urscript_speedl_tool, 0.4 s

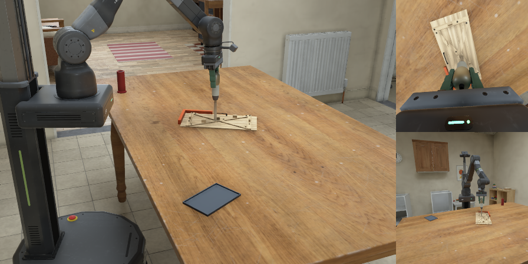R 70 487 1644, 8 100 -2, -31 1 -95, 34. Base. Camera 1420, 0 39 92, 100 0 0

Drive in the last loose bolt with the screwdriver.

speedl(in_tool([0.000, 0.000, 0.005, 0.00, 0.00, 0.00]), a=5)
rq_move(252)
set_base([0.000, 0.000, 0.000])
